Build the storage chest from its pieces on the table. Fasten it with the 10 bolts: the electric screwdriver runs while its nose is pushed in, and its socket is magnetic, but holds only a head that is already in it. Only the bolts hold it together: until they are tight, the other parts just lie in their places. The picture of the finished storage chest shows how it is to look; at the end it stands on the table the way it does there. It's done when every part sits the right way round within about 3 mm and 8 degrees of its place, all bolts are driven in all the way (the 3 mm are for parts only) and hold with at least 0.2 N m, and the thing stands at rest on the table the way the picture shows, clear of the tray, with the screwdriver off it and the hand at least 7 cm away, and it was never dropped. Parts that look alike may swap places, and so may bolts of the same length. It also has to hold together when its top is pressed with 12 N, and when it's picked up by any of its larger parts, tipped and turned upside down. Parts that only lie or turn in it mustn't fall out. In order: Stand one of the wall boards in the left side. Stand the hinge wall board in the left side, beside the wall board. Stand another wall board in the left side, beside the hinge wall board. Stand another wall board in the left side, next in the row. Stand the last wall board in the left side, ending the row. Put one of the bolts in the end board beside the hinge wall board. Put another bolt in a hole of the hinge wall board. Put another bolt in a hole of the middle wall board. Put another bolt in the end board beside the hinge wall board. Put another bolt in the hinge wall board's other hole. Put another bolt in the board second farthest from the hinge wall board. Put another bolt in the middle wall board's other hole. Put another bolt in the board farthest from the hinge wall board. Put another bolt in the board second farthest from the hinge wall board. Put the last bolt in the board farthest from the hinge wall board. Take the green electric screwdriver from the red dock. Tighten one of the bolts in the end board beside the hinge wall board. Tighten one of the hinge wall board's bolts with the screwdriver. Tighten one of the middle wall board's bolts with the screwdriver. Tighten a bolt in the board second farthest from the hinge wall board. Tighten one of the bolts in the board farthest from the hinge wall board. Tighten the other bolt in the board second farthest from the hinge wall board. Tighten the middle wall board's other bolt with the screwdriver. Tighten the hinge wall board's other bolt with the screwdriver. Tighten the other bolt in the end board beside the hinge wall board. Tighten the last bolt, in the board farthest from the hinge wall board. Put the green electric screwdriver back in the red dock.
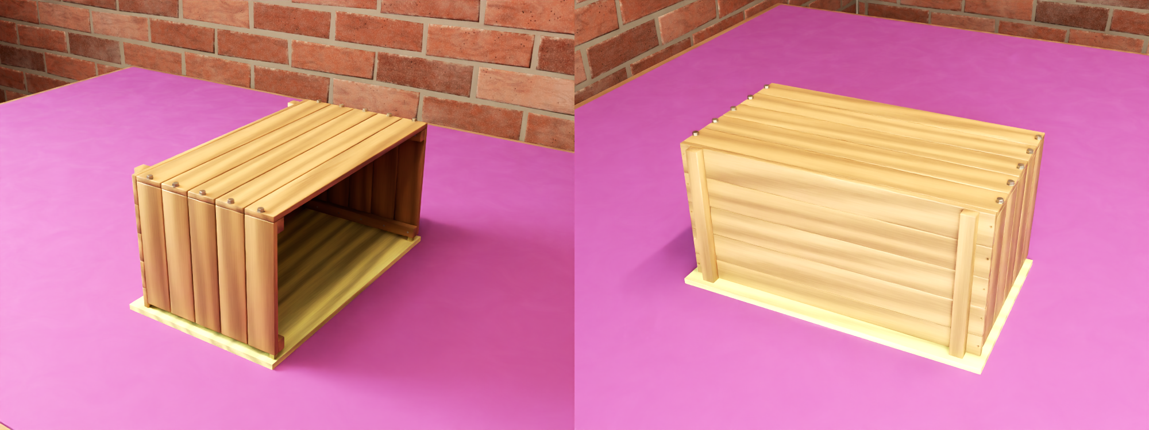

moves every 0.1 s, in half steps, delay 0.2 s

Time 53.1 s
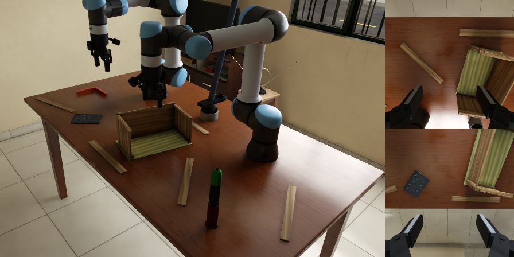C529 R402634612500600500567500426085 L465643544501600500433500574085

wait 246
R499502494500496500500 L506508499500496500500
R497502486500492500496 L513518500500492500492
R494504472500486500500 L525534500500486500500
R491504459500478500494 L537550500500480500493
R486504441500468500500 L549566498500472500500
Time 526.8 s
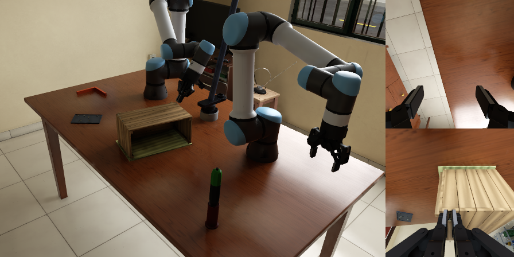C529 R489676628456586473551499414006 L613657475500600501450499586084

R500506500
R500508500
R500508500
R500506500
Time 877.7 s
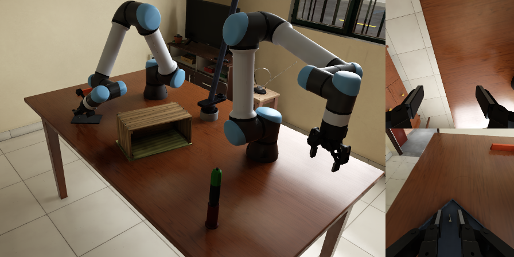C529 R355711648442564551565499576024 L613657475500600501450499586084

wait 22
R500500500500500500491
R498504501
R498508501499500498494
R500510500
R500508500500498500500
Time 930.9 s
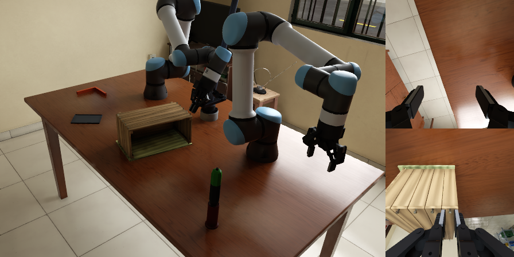C529 R506673599457586474550499413014 L609657474500600501457499590084

R462494505494528472500 L419490490500542500500
R455498506492534465500 L408490491500548500500
R452500508491536462500 L402488492501552502497
R450500509490536460500 L399486491499552503495
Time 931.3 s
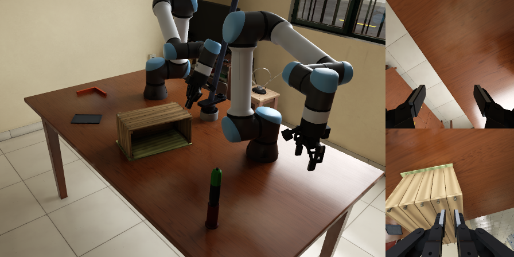C529 R498669601471593477529486406014 L591654472501600501488499599079

R448500510490536460500 L398486488499552503500
R448498510492536461500 L398488488501552502500
R449498507492536461500 L400486488500552500500
R451498506491536462500 L403482489498552501497
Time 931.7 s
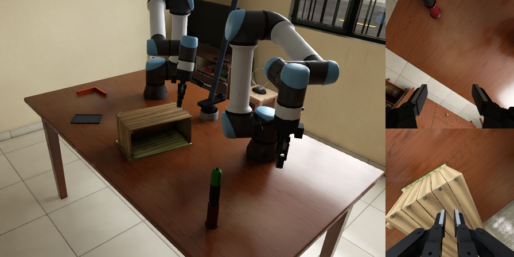C529 R487669603493596475496474403014 L569651470501600501528499596074

R449496507490536460500 L400482488499552503500
R449496507491536462500 L400486488501550502500
R447496506491536462500 L401486490501552502500
R449496507491534462500 L407486492499550503500
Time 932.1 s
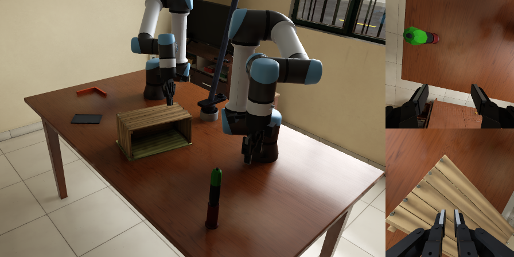C529 R476668604513593467462474411014 L547648467502600500563499578071

R447496508491536462500 L414490492499544503500
R449496507491536462500 L426494490501538502500
R451496506491536462500 L450508491501528502500
R453498505490534465500 L470522496499516503500
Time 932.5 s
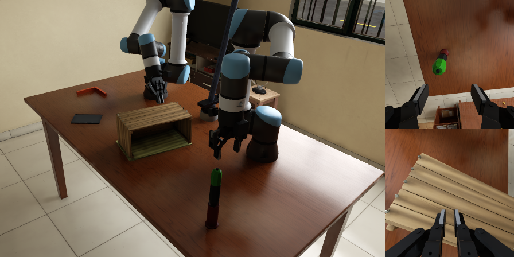C529 R465667606528584454433483427014 L528645465501600500585499552071

R457500505492530468500 L487528498499506503500
R463504504493524474500 L497526499
R475518500495516482500 L502516499500500500500
R487530498497508490500
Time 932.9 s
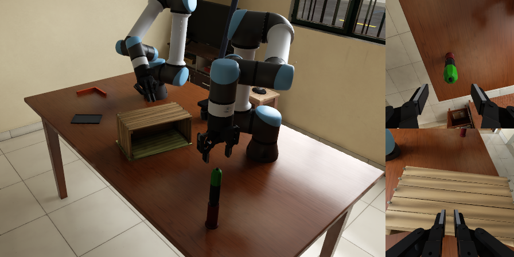C529 R456667607535574443417496444014 L524650465501600500589499545071

R497534499 L500500500
R500526500
R500516500
hold
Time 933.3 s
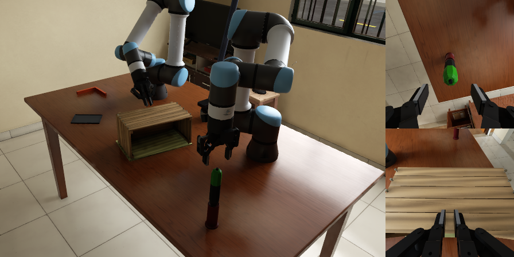C529 R454673607537571439414500449014 L524651465501600500589499545071

hold
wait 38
L500500500500500500496
L500508500500498500500
L502516499500496500491
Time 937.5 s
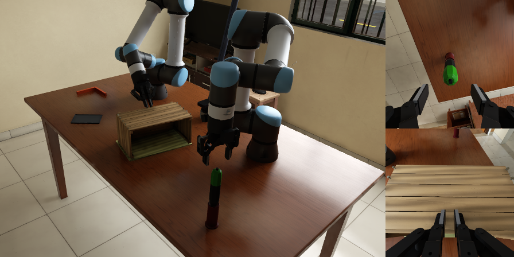C529 R454674607536571439414500449014 L524651465501600500589499546071

L504532498500492500500
L504542495498490501495
L503548496499492503500
L503546501500496500496
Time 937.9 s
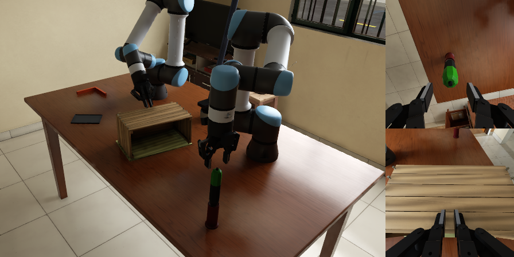C529 R454674607536571439414500449014 L525656464501600500587499549052

L501546502500498500500
L499542503
L501536502
L502526499
